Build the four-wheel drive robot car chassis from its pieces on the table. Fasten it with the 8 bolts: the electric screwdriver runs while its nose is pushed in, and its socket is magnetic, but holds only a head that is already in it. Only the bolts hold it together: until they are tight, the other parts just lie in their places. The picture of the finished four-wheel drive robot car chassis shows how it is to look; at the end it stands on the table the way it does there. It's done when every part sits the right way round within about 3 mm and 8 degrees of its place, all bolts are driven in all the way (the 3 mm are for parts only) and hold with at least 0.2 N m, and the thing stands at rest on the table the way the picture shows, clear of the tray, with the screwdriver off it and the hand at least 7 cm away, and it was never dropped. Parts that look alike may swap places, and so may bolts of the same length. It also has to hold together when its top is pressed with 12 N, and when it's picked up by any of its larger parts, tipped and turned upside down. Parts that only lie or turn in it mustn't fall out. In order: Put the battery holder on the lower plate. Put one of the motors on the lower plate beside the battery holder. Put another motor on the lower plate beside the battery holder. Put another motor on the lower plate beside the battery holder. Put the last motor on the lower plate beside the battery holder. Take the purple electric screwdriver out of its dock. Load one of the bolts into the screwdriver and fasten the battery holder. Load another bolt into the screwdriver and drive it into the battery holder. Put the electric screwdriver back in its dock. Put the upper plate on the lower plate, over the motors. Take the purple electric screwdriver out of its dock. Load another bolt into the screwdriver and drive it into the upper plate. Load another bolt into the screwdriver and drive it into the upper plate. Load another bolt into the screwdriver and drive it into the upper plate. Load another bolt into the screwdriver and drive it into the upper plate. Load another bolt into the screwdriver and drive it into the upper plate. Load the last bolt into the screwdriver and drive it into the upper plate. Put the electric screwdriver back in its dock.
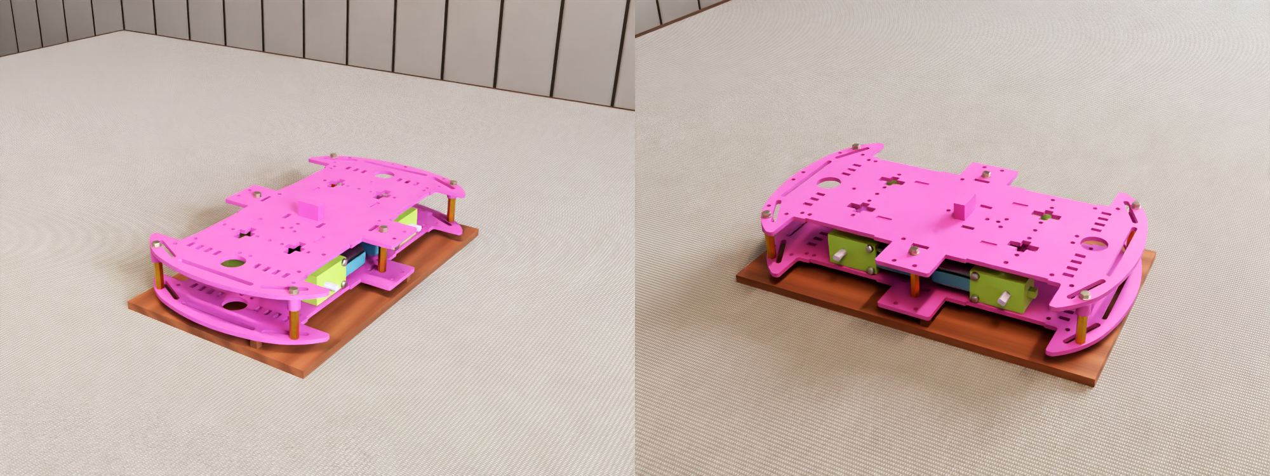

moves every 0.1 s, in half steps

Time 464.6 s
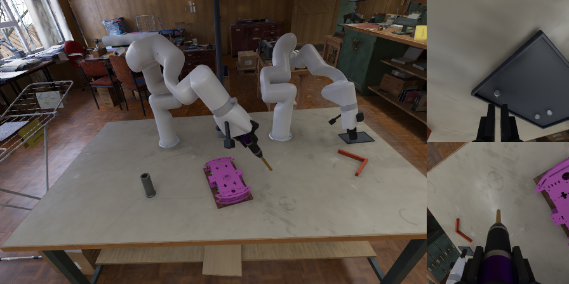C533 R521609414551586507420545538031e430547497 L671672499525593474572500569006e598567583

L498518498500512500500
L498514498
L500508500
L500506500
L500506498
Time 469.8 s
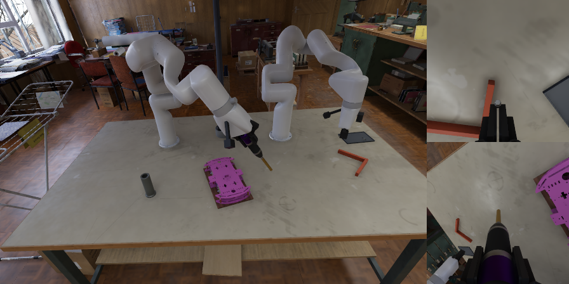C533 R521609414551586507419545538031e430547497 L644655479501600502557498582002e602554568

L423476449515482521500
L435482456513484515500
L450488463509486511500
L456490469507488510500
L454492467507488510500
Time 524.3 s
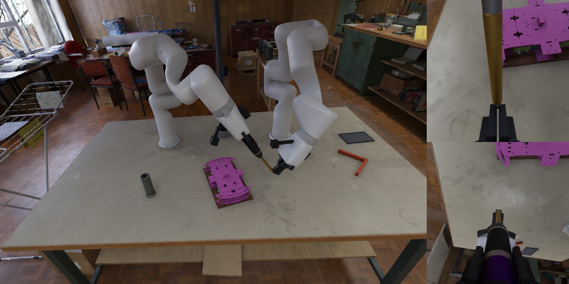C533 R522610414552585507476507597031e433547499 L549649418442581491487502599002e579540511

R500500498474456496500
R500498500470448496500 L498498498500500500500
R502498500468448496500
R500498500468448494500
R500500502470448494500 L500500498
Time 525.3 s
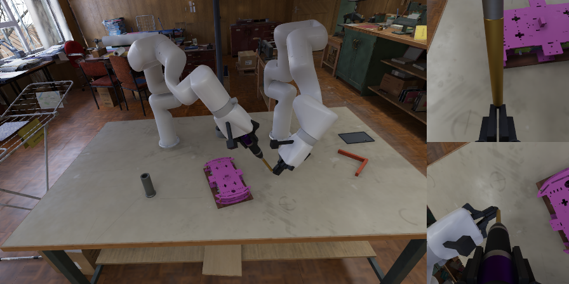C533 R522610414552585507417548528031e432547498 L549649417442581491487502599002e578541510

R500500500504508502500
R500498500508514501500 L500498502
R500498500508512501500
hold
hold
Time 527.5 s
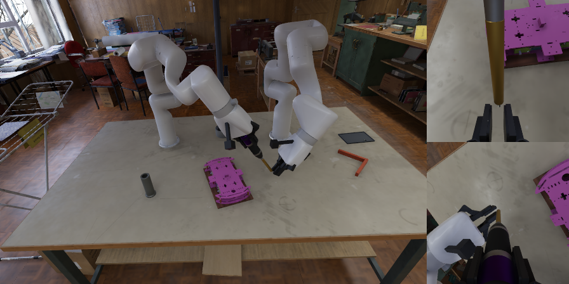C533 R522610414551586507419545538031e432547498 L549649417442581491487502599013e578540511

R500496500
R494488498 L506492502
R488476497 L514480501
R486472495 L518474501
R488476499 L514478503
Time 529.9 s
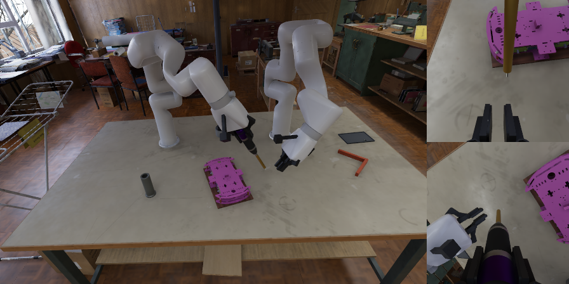C533 R518607418543590505416538538031e431545503 L552644418441580491487502599013e583540514

R486514557496500530500 L446512501501514510500
R486514555496500532500 L424516505501520514500
R488514559496500532500 L408520508501524518500e433518460
R486516557494500532500 L406522508499524518500
R487520553494498530500 L404522506499524520500
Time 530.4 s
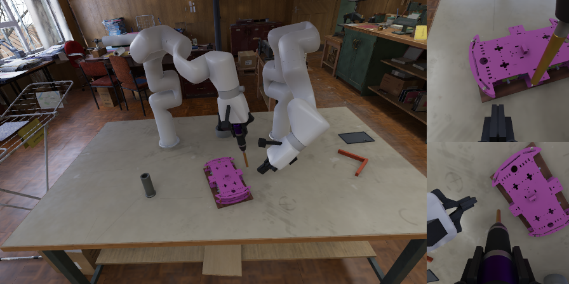C533 R514611433516599501408515537031e432543510 L532648419431573503505500600000e569543505

R491532547498498528500 L402524502501524520500
R494538532499500520500 L416534501501520516500
R497540516 L438544500501516512500e449538457
R500528504 L464548500501510508500
L486542501
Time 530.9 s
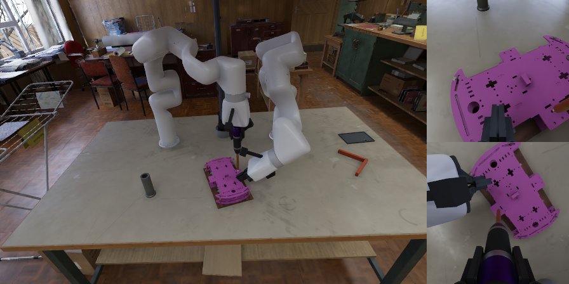C533 R513619440502600500407502537031e433543511 L513657420425564516521501598000e555552493

L498530498
hold
hold
hold
hold
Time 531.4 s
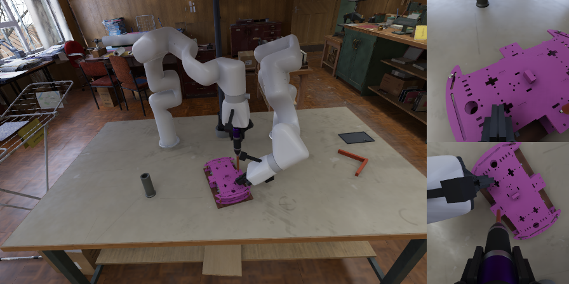C533 R513620440502600500407502537031e433543511 L512662420424563516521501598000e554554491

hold
hold
hold
hold
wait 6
R500500500
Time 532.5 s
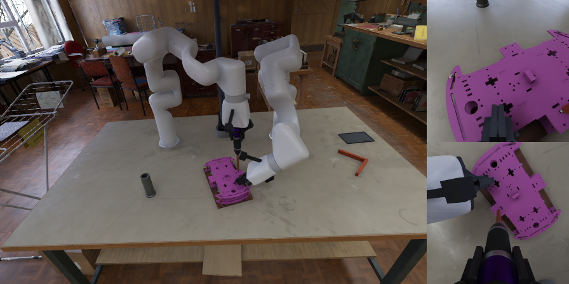C533 R513620440502600500407502537031e433543511 L512662420424563516521502598000e554554491

R498502502
R496506504
R498506504
R500504502
hold
hold
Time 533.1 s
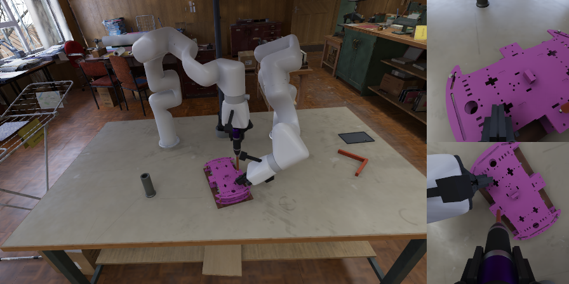C533 R512621441502600499407502537031e433543511 L512662420424563516521502598000e554554491

hold
hold
R500504500500500500500
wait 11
R500502500
R500500498
R502500498
hold
R502498500
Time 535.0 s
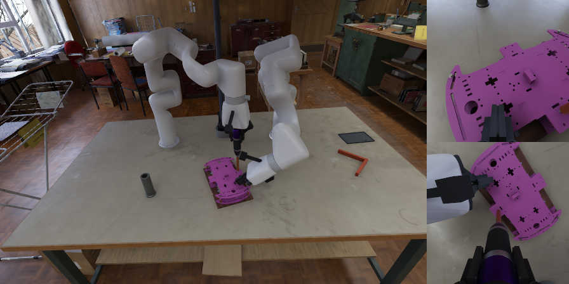C533 R512622440502600500407502537031e433543511 L512662420424563516521502598000e554554491

R502494498
R502494498
R500498500
R498498502
R498498502
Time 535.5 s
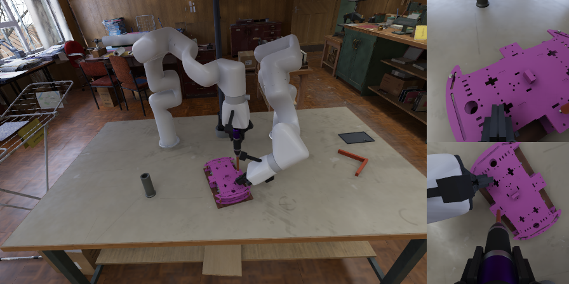C533 R512621440502600500407502537031e433543511 L512662420424563516521502598000e554554491

hold
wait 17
R500500500
R500500498
hold
R502496498
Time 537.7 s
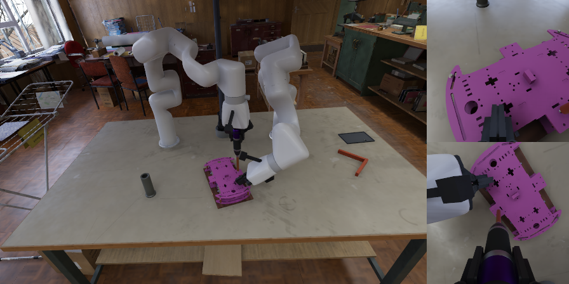C533 R512622440502600500407502537031e433543511 L512662420424563516521502598000e554554491

R502496498
hold
R498500500
hold
R498500502
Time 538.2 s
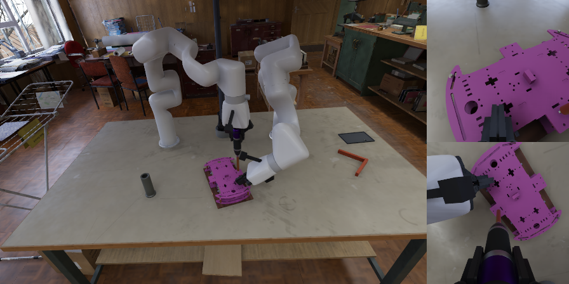C533 R513621440502600499407502537031e433543511 L512662420424563516521502598000e554554491

R498500502
hold
hold
hold
hold
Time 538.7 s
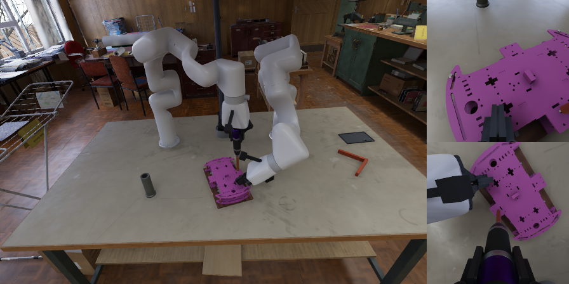C533 R512622440502600500407502537031e433543511 L512662420424563516521502598000e554554491

hold
hold
R500498500
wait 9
R500502500
R500506500
R500508500
R500506500
R500504500
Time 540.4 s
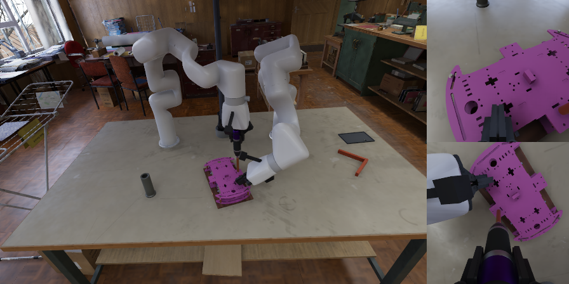C533 R512623440502600500407502537031e433543511 L512662420424563516521502598000e554554491

R498508500
hold
R498510500
hold
R500510500
hold
R498510500
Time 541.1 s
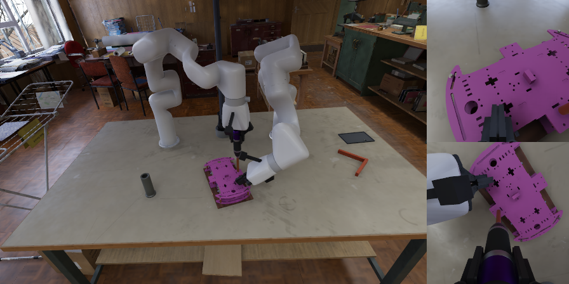C533 R513623440502600500407502537031e433543511 L512662420424563516521502598000e554554491

hold
R498510500
hold
hold
R498510500
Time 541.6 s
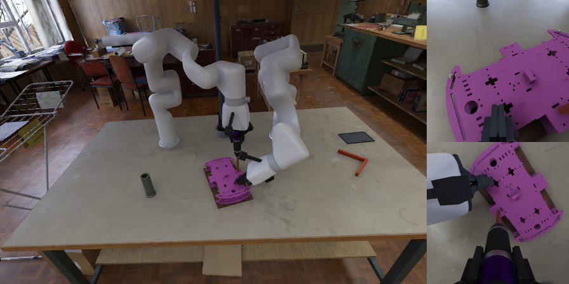C533 R513623440502600500407502537031e433543511 L512661420424563516521502598000e554554491

hold
R498512500
hold
hold
hold
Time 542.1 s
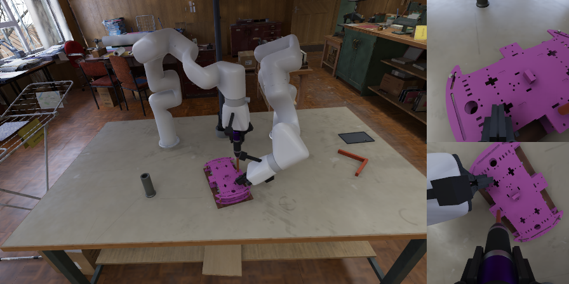C533 R513624440502600500407502537031e433543510 L512661420424563516521502598000e554554491

hold
hold
hold
hold
R498510500
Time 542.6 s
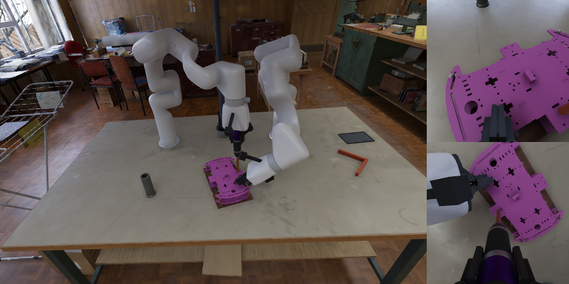C533 R512624440502600500407502537031e433543510 L512662420424563516521502598000e554554491

hold
hold
R498512500
hold
hold
